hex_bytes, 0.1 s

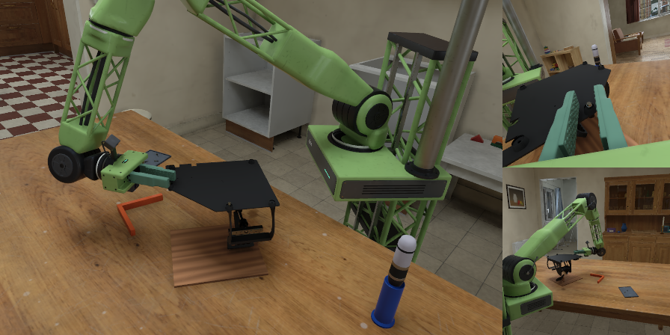R -148 425 699, 97 0 -26, -26 0 -97, 22. Base. Camera 643, 3 48 88, 100 -5 0

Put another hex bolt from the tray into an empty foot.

8207FF7FA800800800C98800800800
